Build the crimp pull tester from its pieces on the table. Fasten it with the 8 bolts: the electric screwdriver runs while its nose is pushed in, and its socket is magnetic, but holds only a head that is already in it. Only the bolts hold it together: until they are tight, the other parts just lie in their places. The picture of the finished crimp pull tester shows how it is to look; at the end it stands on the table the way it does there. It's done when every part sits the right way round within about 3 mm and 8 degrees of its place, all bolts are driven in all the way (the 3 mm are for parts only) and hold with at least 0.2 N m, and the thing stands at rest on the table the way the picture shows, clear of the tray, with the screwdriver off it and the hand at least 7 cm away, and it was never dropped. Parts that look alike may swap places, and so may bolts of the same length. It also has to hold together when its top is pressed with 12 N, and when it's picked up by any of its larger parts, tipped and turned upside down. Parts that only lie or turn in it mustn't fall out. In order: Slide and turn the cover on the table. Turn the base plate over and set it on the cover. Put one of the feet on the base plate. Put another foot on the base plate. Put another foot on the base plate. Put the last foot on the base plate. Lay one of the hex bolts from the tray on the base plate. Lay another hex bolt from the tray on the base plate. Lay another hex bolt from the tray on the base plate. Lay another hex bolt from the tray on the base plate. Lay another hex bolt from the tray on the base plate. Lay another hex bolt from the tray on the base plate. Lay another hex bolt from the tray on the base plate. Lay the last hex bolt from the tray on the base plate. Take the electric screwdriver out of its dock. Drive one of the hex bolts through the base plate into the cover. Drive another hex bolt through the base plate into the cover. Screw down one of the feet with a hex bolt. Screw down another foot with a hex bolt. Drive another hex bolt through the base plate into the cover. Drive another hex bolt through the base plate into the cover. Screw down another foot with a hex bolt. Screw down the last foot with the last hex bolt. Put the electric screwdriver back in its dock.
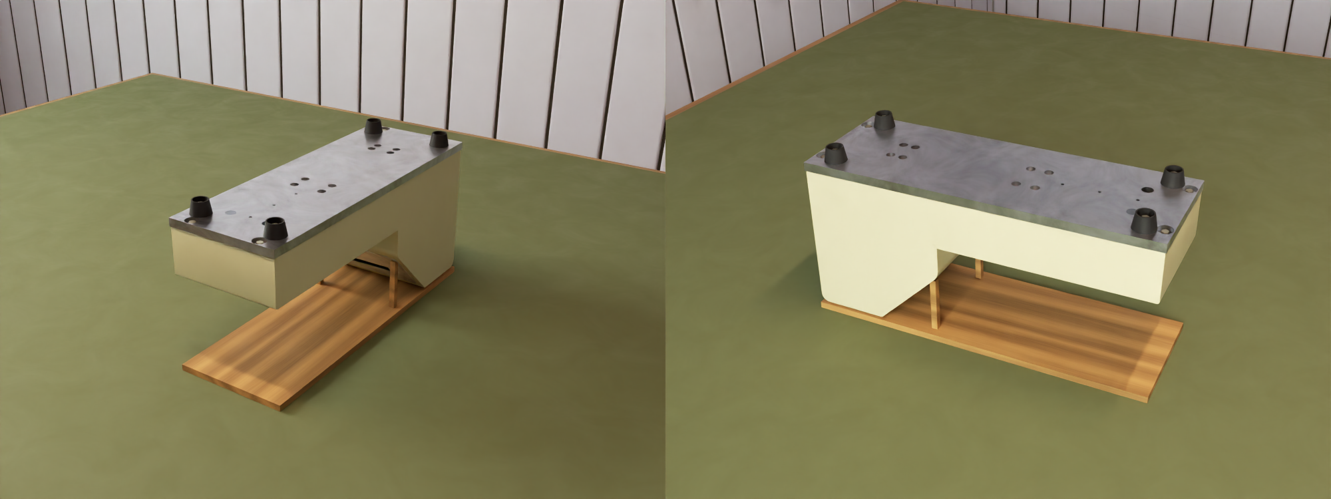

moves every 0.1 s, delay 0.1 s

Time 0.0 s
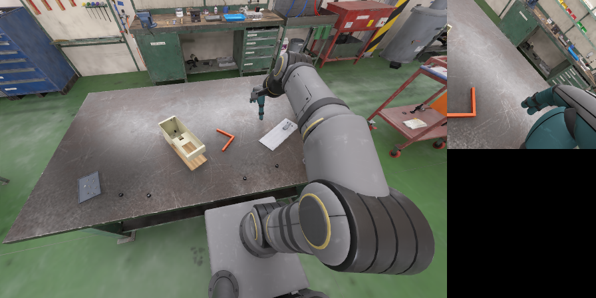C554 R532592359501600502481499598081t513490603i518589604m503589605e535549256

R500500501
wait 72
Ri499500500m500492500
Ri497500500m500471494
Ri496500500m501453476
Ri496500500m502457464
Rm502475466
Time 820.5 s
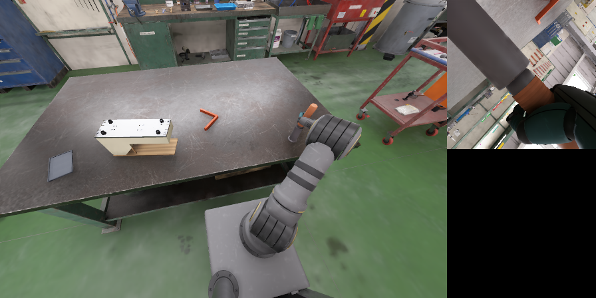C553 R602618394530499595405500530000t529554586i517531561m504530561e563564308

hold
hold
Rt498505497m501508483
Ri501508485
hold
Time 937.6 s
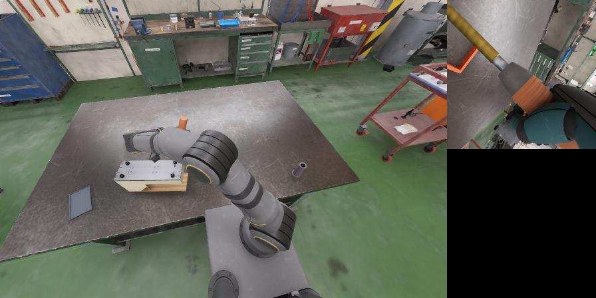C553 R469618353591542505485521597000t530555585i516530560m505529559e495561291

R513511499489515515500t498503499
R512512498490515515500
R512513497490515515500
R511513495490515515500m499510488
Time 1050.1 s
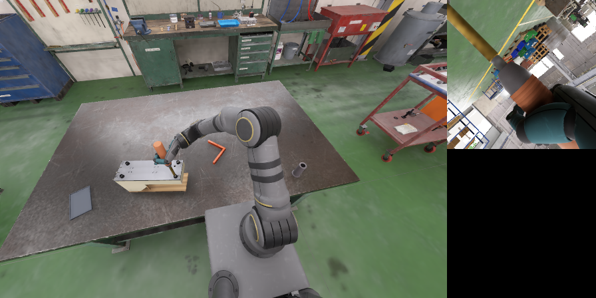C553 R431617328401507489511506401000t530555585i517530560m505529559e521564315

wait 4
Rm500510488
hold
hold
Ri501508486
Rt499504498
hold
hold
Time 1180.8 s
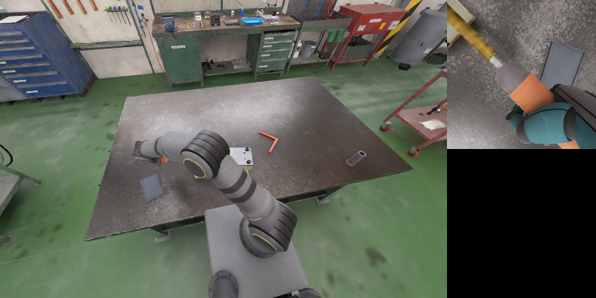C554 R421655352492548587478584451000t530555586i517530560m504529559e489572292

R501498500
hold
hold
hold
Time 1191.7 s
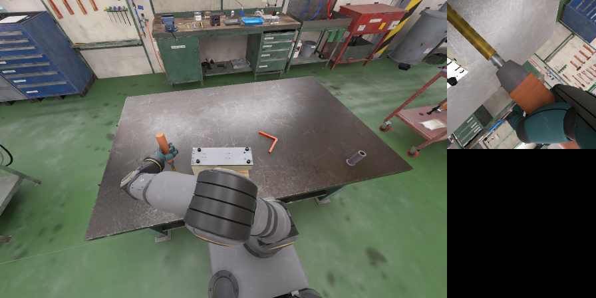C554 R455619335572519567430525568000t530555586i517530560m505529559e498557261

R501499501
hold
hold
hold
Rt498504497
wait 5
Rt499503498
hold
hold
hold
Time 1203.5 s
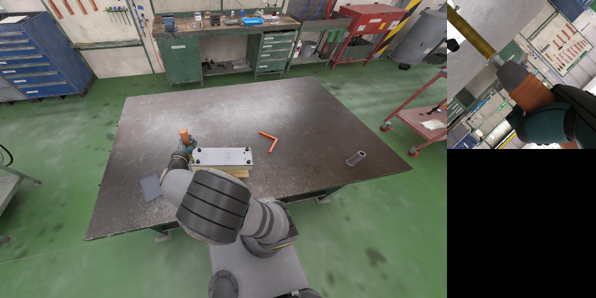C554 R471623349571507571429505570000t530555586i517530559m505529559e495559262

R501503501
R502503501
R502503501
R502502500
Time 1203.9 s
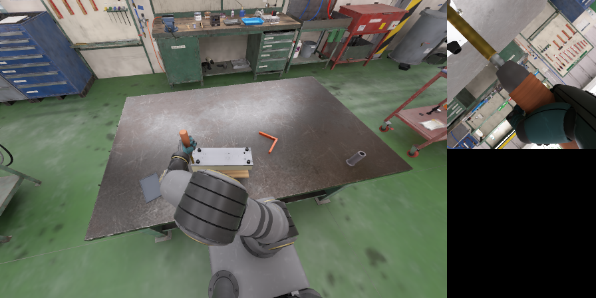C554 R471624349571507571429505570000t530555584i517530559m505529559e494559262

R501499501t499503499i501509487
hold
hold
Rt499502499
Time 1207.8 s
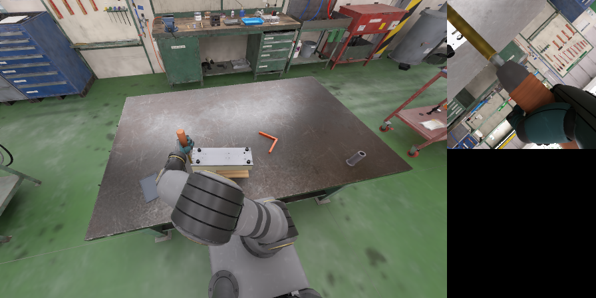C554 R469624349571507571429505570000t530555585i517530560m505529559e493560262

R499490497498500500500
R491488488494500500500t499503498
R482490477490500499500
R474492466486500498500
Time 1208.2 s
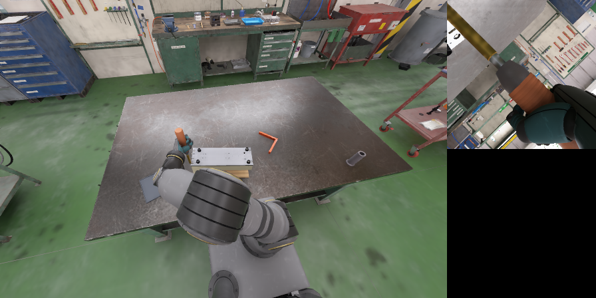C554 R467621347571509570429508570000t530555585i517530560m505529559e495559262

R472495462485501497500
R475496466486501498500
R481498473489500498500t498502499
R490498484
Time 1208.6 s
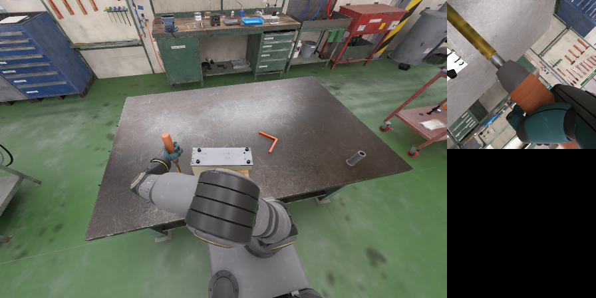C554 R458620336571517568430520568000t530555585i517530559m505529559e498557261

hold
hold
R500499501
hold
hold
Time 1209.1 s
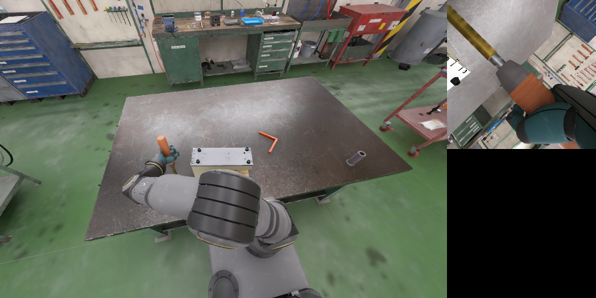C554 R456620333571519568430524567000t530555585i517530559m505529559e499557260

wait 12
Rt499503499
hold
hold
hold
hold
hold
hold
Rt498504498
hold
hold
hold
hold
hold
Rt498504497
hold
hold
hold
Rt498503498
hold
hold
hold
Ri501509487
R501499501499500500500
R498499506497496498500
R494499511495492495500
R490501516493488491500
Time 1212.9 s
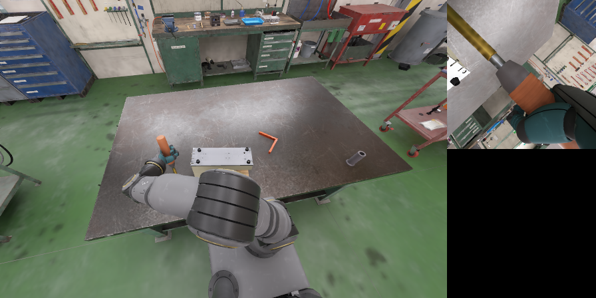C554 R456620334570519569429526566000t530555585i516530560m505529559e499557260

R488502518492485489500t499502499
R487504519491483488500
R486505518490482488500i502509487
R486506517490482488500
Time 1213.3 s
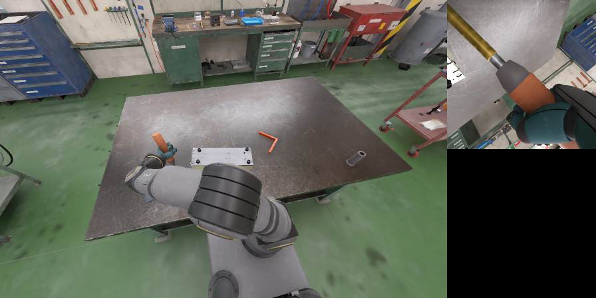C554 R451621340561517578424540551000t530555585i516530560m505529559e499556263

R486507515490483488500
R486508513491483489500
R487510512491483489500
R488511511490482488500
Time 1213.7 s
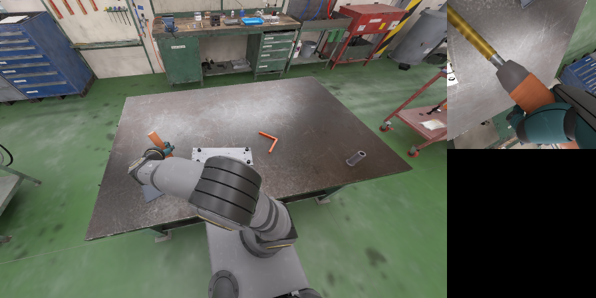C554 R445624345545518587423557528000t530555585i516530560m505529559e499556266

R488511509490482488500
R487512507490482488500
R488513506490483488500m500510489
R489514504490483488500
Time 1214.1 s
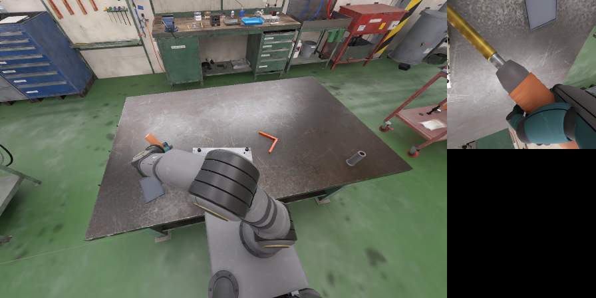C554 R440629348531522593429570507000t530555585i516530560m505529559e498557269

R490514503490483488500
R491514501490483488500i502508487
R492515499490483488500
R493516497490482488500
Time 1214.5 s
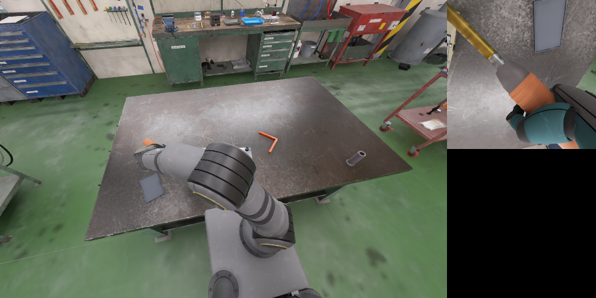C554 R436633349518528594438578489000t530555585i517530560m505529559e498557272

R495516496490482488500
R496516495490482488500
R497517494490483488500
R498518493490483488500m500510488
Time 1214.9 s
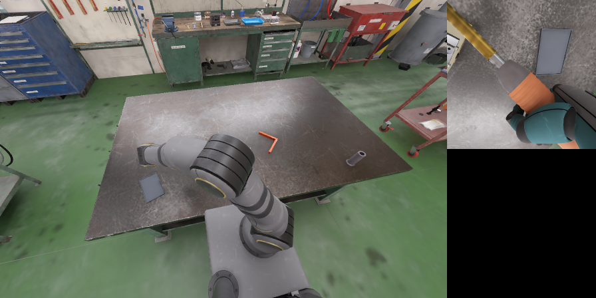C554 R433640347502538593456583467000t530555585i517530560m505529559e498558278

R498517493490484488500
R499514493492486490500
R500511495493488492500
R501507496
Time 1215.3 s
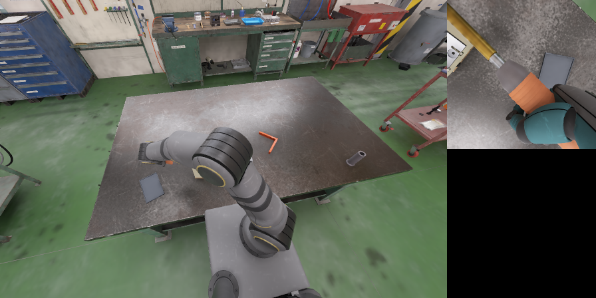C554 R432645345493545589471584455000t530555585i517530560m505529559e498560282

hold
R500500499499499499500
hold
hold
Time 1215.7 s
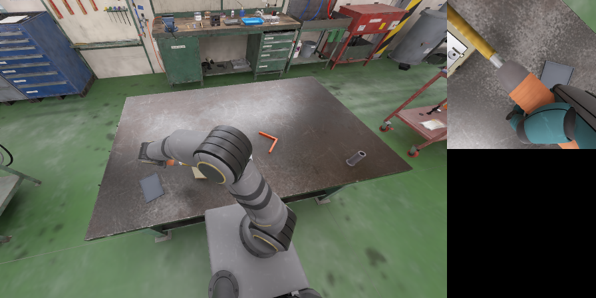C554 R432646344491548587476584451000t530555585i517530560m505529559e498560284

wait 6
Rm500510487
hold
Rt498503499
hold
hold
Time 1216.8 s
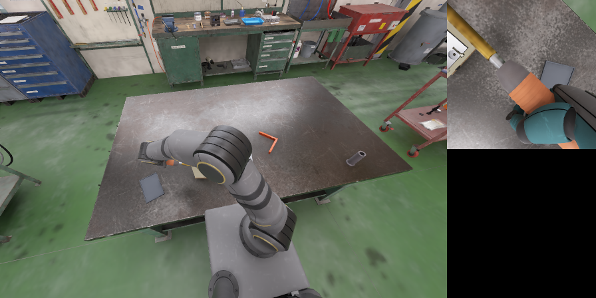C554 R432646344491548587476584451000t530555585i516530559m504529559e498560284

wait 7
Rm500510488
Rt499504498
hold
hold
hold
Rt498503497i501508486
hold
hold
hold
hold
Rt499503499
hold
hold
R499500504499500499500
R494504513t498503499
R487508522
R481511530
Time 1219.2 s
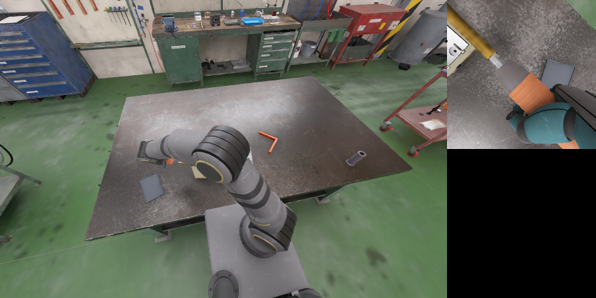C554 R431647346491548587477584451000t530555586i516530559m504529559e497561285

R480512531
R484513526
R490512518i502508487
hold
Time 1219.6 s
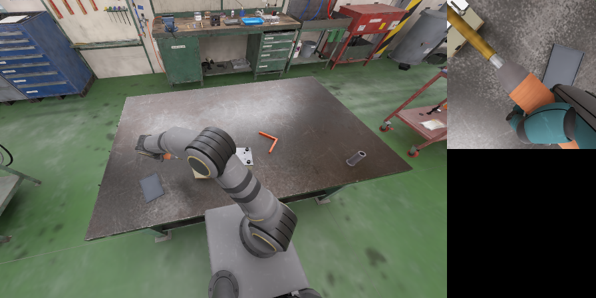C554 R425652355491549587477584451000t530555586i516530559m504529559e492569291

R499503504
hold
hold
hold
Rt499503497
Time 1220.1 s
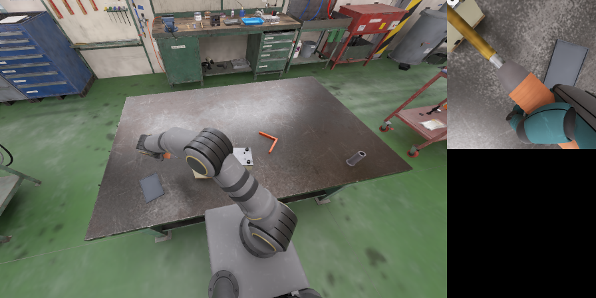C554 R424653357491548587477584451000t530555585i517530559m504529559e490571293

hold
R501500500
R501501500
R501502500500500499500
R501502500
Rt498502499
R501501500
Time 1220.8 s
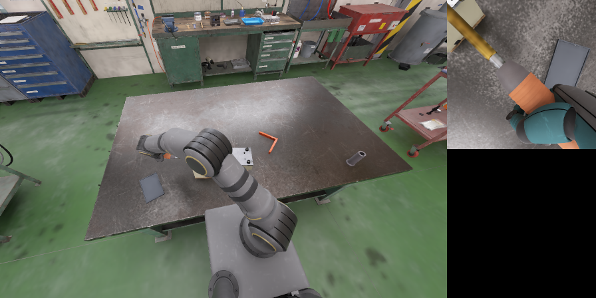C554 R424654357491548587477584451000t530555585i517530559m504529559e490572293

R501501500
R501502500
R501502500
R501502500t499502500m501510488
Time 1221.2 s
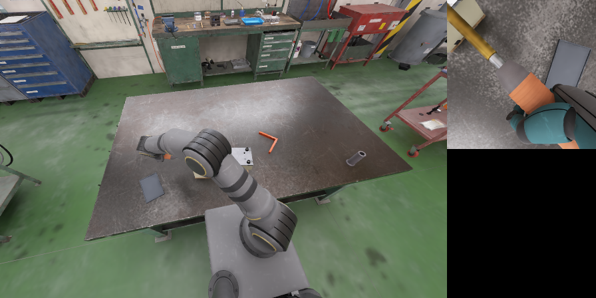C554 R424655357492548587477584451000t530555585i517530559m504529559e490572293

R501502500
R501502500
R501502500
Rm500510488
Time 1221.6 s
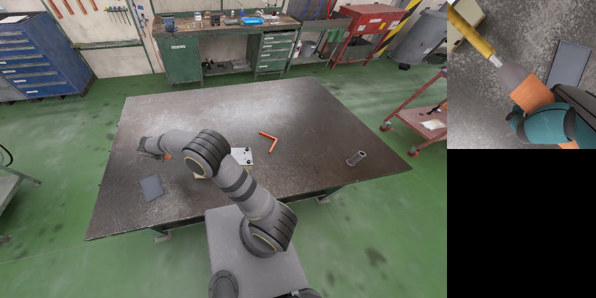C554 R424656357492548587478584451000t530554586i517530559m505529559e489572293

R501498500
Rt498504498
hold
hold
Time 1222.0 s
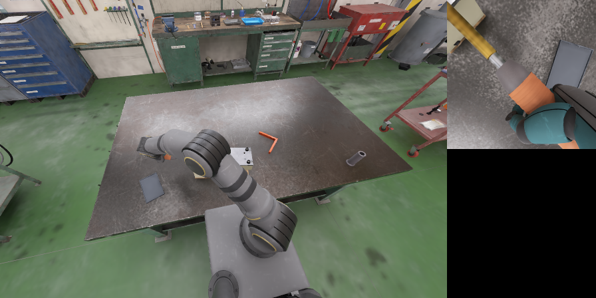C554 R424656357492548587478584451000t530554586i517530559m505529559e489572293

hold
Rt499504497
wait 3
R500498500
R499493500
R496489500
R492490498
R489495495t498503498
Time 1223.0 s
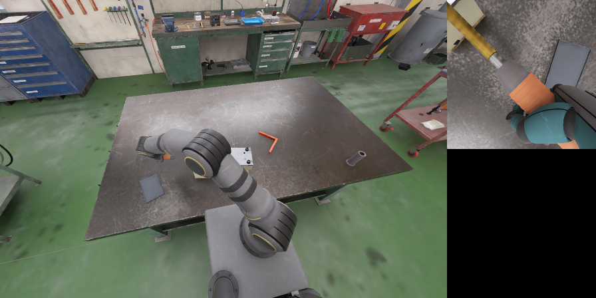C554 R423654357492548587478584451000t530555585i517530559m505529559e489572293

R491500490m499510488
R496503487
R500502489
R501501494
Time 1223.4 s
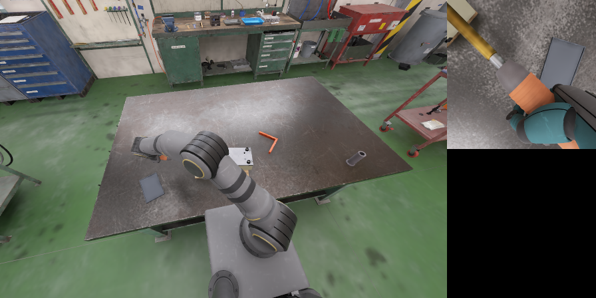C554 R420654354492548587477584451000t530555585i517530560m504529559e488573292

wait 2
Rm501510488
hold
Rt498503499
hold
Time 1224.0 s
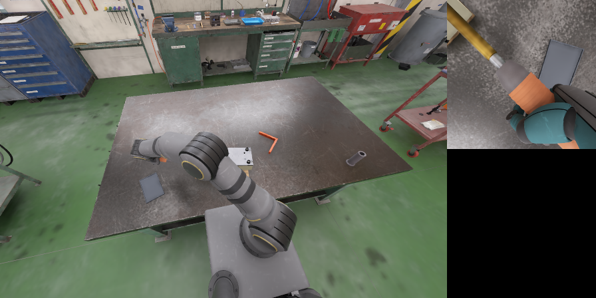C554 R420654353491548587477584451000t530555586i517530560m505529559e488573292

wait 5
R501499499
R501500498
R502500498
R503500499t499503498m500510487
hold
R503499499
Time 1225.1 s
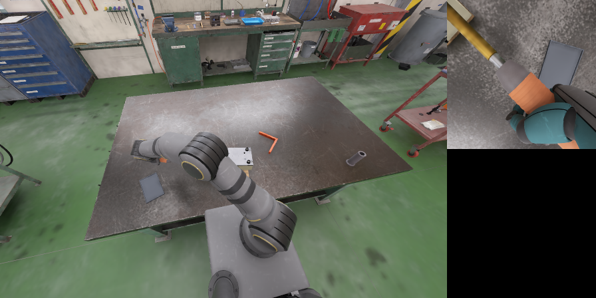C554 R420655352491548587477584451000t530555586i517530559m505529559e488572291

R503500499
R503500500
R502501500
hold
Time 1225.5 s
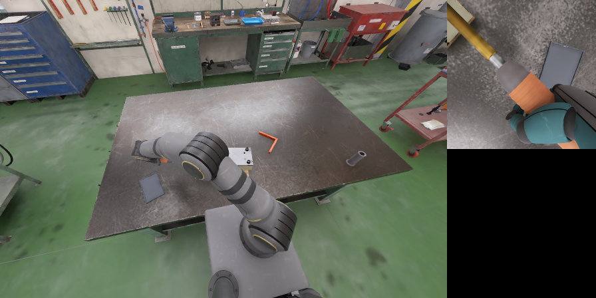C554 R421655352491548587477584451000t530555585i517530559m505529559e488572291

R501501500
R501501500
hold
hold
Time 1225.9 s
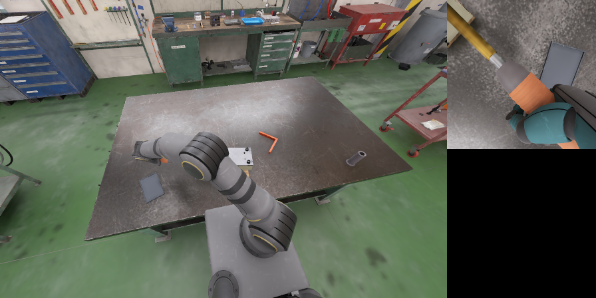C554 R421656352492548587477584451000t530555585i517530559m505529559e488572291

R502499499m500510488
hold
hold
hold
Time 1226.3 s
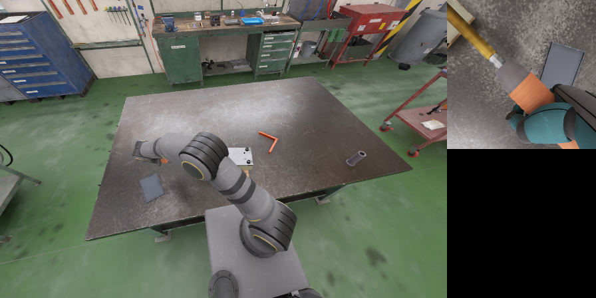C554 R421656352492548587478584451000t530555585i517530559m505529559e488572291

Rt498503498
hold
R501500500
R500505500500500496500
R499511501500500491500
R499516501500500486500
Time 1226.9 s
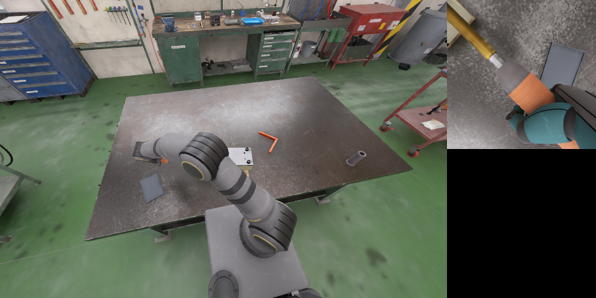C554 R421657352492548587479585451000t530555585i517530559m505529559e487574292

R500518500499500485500t498503499
R501518500499500485500
R502516500500500486500
R502511500500500490500
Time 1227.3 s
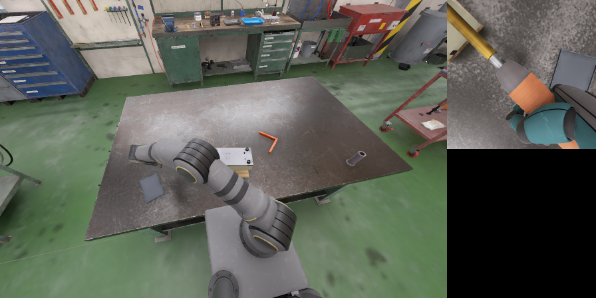C554 R421662352500549587492587451000t530555586i517530559m505529559e483580293

hold
R502501500
hold
hold
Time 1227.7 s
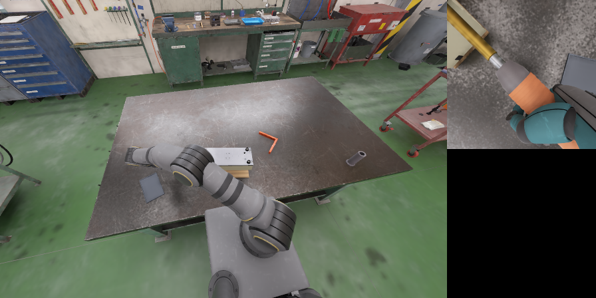C554 R421665352504549587500587451000t530555586i517530559m505529559e480585293

hold
hold
hold
hold
hold
Rt499503498
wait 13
Rm500511489
hold
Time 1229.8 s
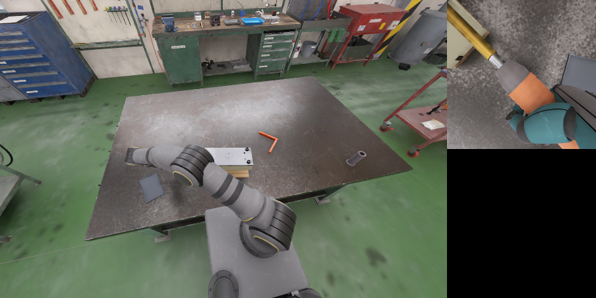C554 R421665352504549587500587451000t530555586i517530559m505529559e480585293

Rt498504498
Rm500510488
hold
hold
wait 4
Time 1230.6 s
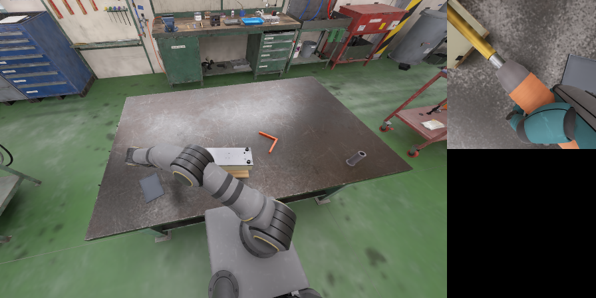C554 R421665352504549587500587451000t530555586i517530560m504529559e480585293

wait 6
Rt498503497
hold
R500495500m500510487
R497486500
R494476501501502502500t499503499
R493468503504505506500
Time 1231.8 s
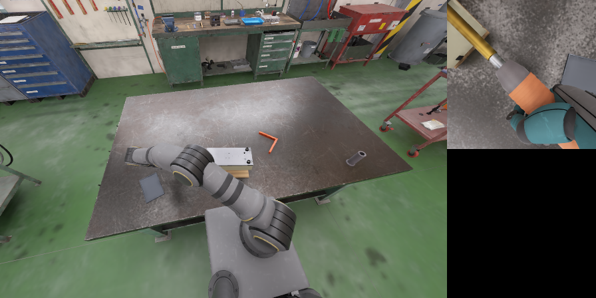C554 R421664352504549587500587451000t530555584i517530559m504529559e480585293

R495466505506509510500
R499468507509512512500
R503473507509514514500
R506476506510515514500
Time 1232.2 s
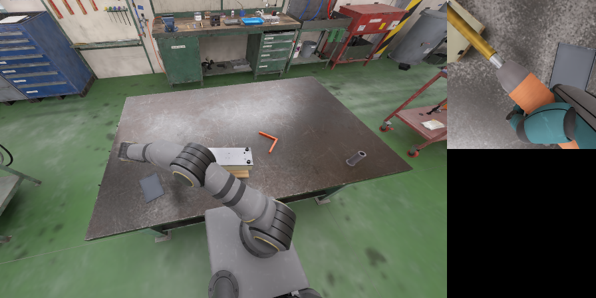C554 R419654354507544590488590457000t530555585i517530559m504529559e481581291

R509477505510515514500
R511477503510515514500
R511477502510514514500
R512477501510514515500m501510488
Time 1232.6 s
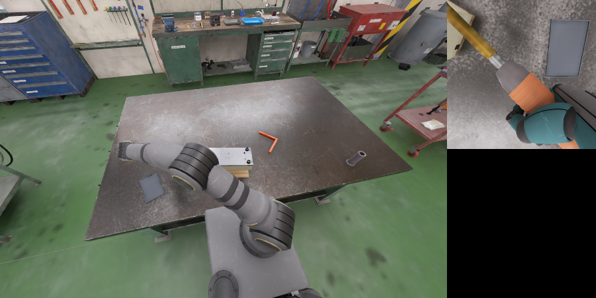C554 R422645355518534592465590474000t530555585i517530559m504529559e484574285

R513477500510515515500
R514477498510515515500t498503499
R516478497510515514500
R517479495510515514500i501508487
